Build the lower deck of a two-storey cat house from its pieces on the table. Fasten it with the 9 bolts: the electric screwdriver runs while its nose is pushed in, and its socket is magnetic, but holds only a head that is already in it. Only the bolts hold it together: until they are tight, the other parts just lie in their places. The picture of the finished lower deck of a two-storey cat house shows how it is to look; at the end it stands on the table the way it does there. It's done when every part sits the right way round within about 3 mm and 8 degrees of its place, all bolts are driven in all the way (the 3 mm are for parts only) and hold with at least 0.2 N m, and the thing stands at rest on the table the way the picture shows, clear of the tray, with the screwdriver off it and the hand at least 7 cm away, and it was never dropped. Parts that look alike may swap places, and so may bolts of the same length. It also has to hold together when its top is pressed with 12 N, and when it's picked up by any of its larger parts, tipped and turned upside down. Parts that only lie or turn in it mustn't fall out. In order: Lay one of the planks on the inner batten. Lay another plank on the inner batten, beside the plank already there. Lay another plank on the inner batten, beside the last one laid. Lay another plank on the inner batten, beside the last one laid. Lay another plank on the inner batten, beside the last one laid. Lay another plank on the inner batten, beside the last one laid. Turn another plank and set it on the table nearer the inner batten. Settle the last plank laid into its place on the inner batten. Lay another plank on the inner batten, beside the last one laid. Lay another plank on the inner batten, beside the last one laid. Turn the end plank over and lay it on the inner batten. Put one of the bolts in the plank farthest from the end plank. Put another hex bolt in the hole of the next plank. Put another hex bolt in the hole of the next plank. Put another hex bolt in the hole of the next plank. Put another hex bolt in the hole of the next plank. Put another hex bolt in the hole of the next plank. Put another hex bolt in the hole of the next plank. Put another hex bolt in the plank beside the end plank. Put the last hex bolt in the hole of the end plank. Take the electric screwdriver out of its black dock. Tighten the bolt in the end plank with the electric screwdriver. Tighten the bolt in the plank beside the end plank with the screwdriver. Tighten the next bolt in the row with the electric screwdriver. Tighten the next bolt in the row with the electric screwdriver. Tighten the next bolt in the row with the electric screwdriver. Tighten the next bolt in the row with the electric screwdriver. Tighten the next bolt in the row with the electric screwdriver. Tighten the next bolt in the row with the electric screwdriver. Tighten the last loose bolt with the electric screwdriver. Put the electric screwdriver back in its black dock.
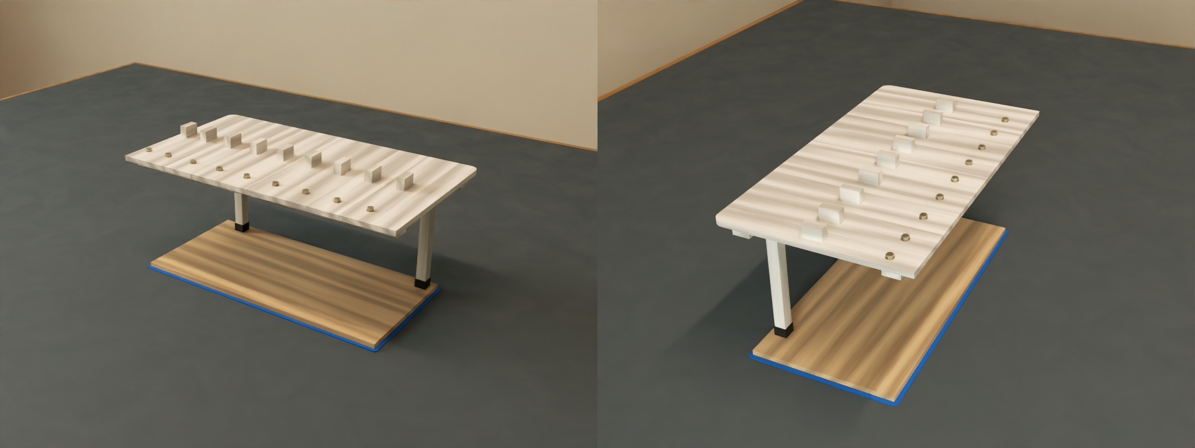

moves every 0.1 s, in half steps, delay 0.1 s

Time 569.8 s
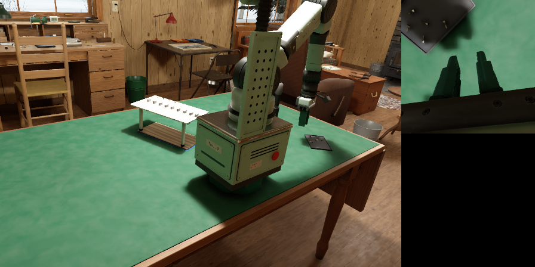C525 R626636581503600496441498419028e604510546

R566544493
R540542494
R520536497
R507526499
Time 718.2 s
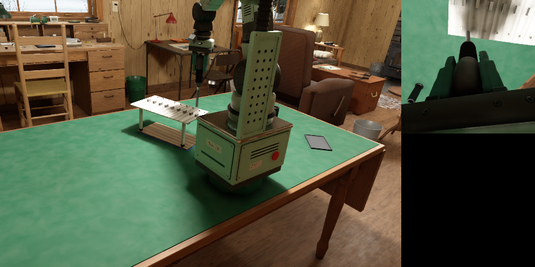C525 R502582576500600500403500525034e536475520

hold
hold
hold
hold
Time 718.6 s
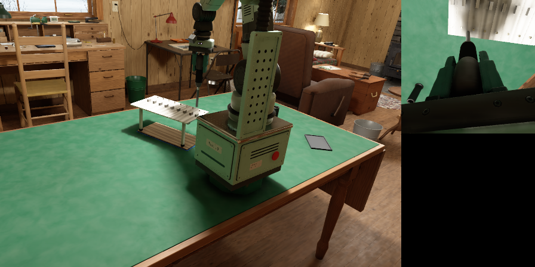C525 R502582576500600500403500525034e536475519

hold
hold
hold
hold
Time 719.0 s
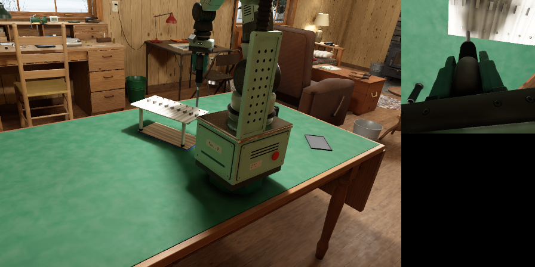C525 R502582576500600500403500525034e536475519

hold
hold
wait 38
R496500500
R493500501
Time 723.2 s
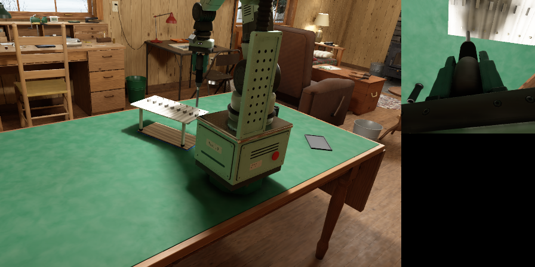C525 R502582576500600500403500525034e536475519

R490500501
R488500500
R487500502
R487498502
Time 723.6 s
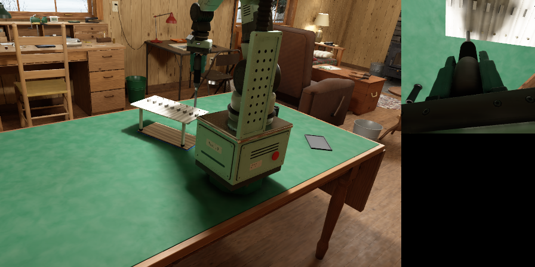C525 R500583576500600500403500525034e535476520

R490500501
hold
R496502500
R498502499
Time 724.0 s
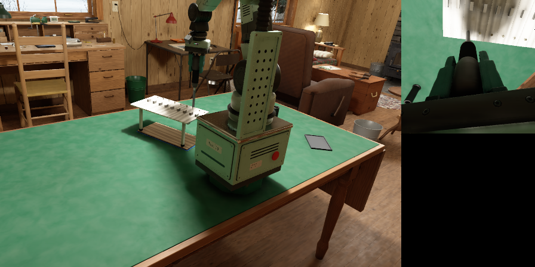C525 R498583577500600501403500525034e534476521

R498502499
R500502500
R500504500
R501506498
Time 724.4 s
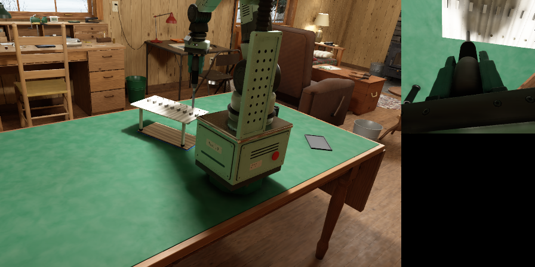C525 R498584577500600500403500525034e534476522

R501508498
R501510498
R500508500
hold
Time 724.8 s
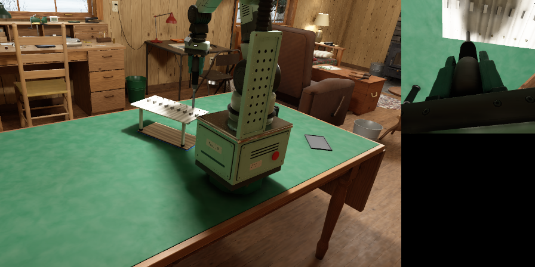C525 R498585577500600501403500525034e534476522

R500506500
hold
hold
hold
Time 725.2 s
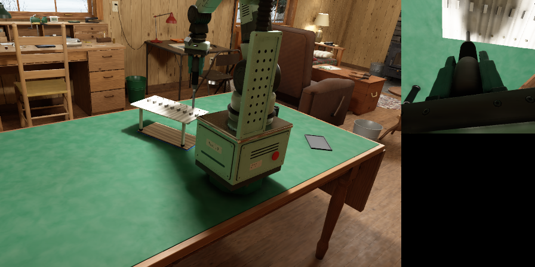C525 R498585577500600500403500525034e534476522

R500506500
hold
hold
R501508498
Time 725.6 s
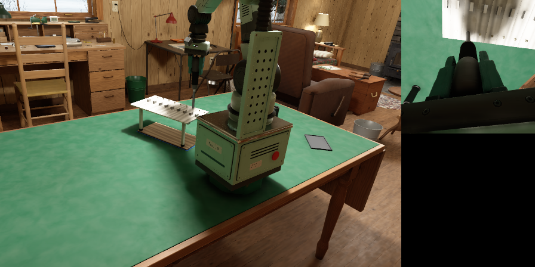C525 R498585577500600500403500525034e534477522

hold
hold
hold
hold
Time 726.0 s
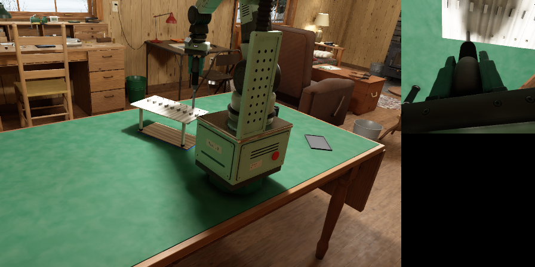C525 R498585577500600501403500525034e534477522

hold
hold
R500508500
hold
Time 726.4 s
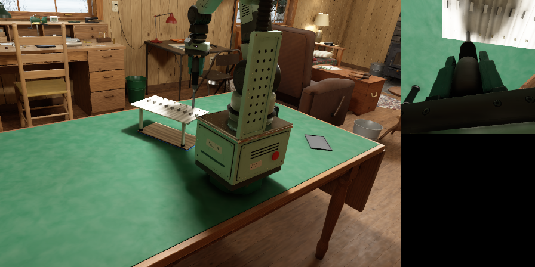C525 R498585577500600501403500525034e534477522

hold
hold
hold
hold
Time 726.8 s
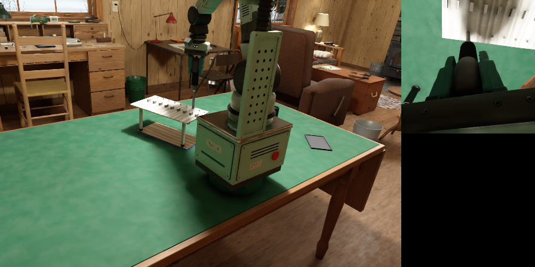C525 R498585577500600500403500525034e534477523

hold
hold
R500506500
R500508500
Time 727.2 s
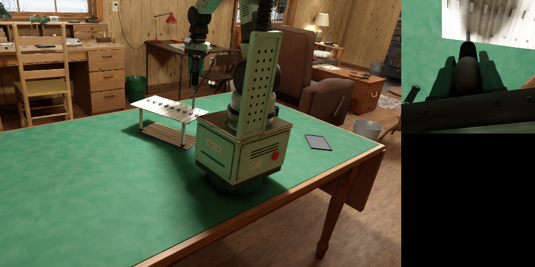C525 R498585577500600500403500525034e534477523

hold
hold
hold
hold
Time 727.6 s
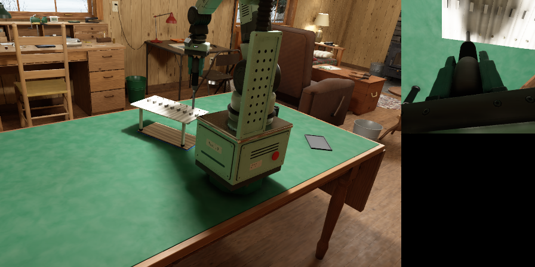C525 R498586577500600500403500525034e533477523

hold
hold
hold
hold
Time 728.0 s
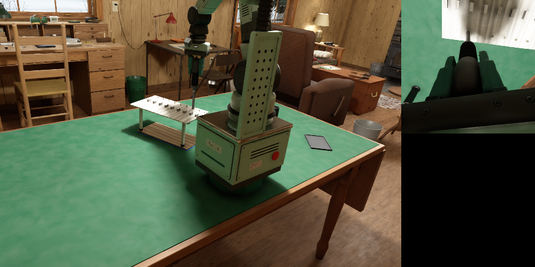C525 R498586577500600500403500525034e533477523

hold
hold
R500506500
hold
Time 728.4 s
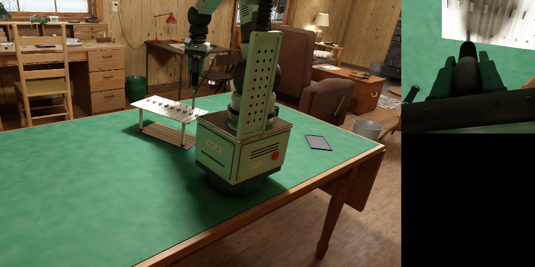C525 R498586577500600500403500525034e533477523

hold
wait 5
R501500498
R503488499
R497480505
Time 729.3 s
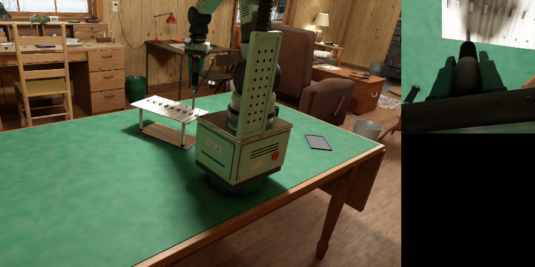C525 R498585577500600500403500525034e534477523

R489478517
R484484521
R486494517
R492498511
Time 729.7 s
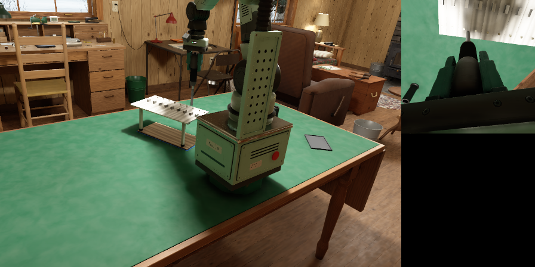C525 R496582580500600500403500525034e533477523

hold
hold
hold
hold
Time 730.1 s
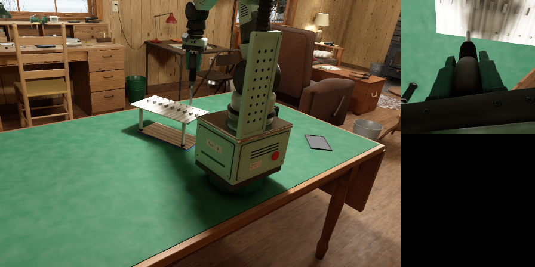C525 R495582581500600500403500525034e532477524

hold
hold
hold
hold
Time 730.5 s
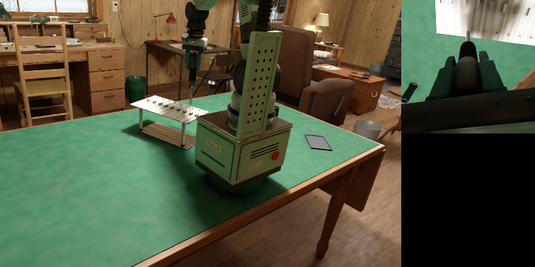C525 R495582581500600500403500525034e533477524

hold
hold
hold
hold
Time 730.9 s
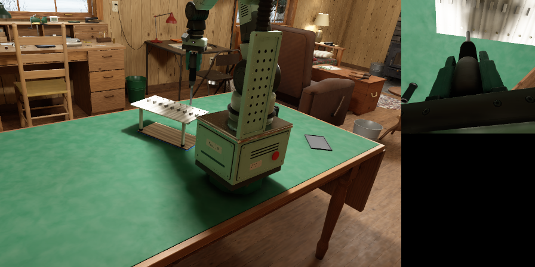C525 R495582581500600500403500525034e533477524

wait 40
R497498501
R495498502
R490500501
R488500500
R488500500
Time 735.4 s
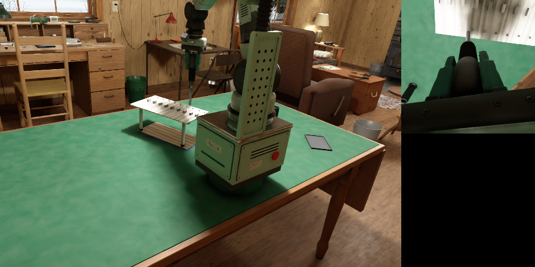C525 R494582581500600500403500525034e532478525

R488500500
R488500500
R493502501
R496502500
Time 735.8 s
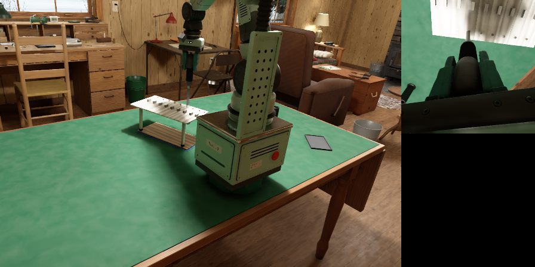C525 R492583581500600500403500526034e531478526

R498502499
R500502500
R500504500
R500504500e505502507
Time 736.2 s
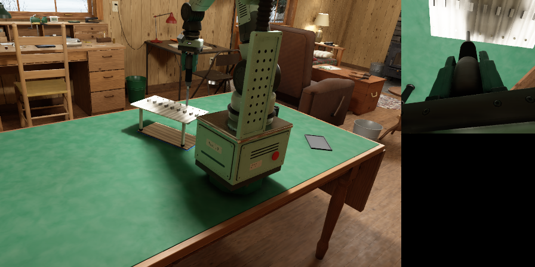C525 R491583581500600501403500525034e530478526

R500506500
R500508500
R500510500
R500510500
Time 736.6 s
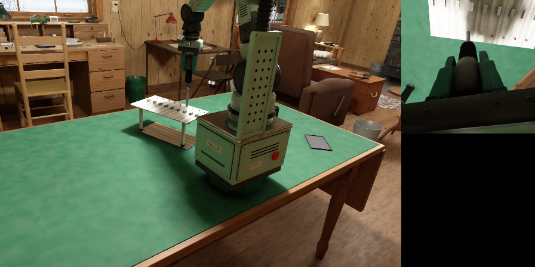C525 R491584581500600500403500525034e531479527

hold
hold
hold
hold
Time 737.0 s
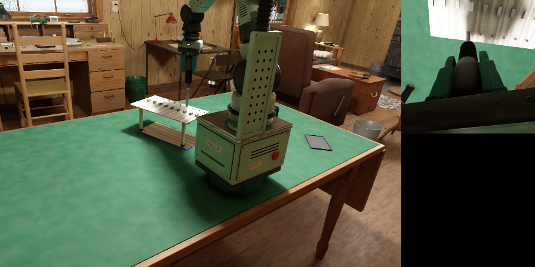C525 R491585581500600500403500525034e531479528

hold
hold
R500508500
hold
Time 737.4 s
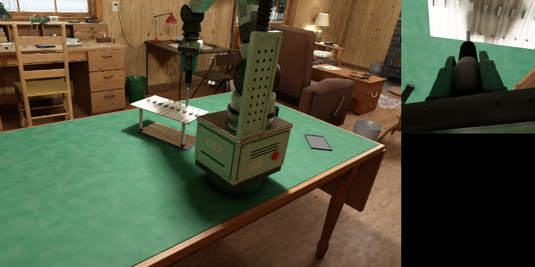C525 R491585581500600500403500525034e531479528

hold
hold
R502508501
hold
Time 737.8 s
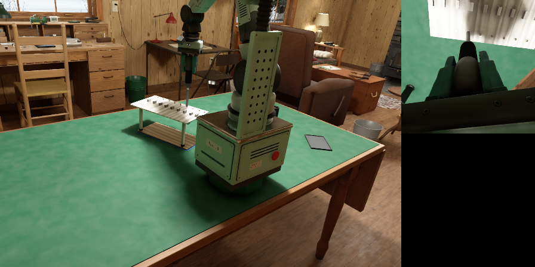C525 R491585581500600500403500525034e531479528

hold
hold
hold
hold
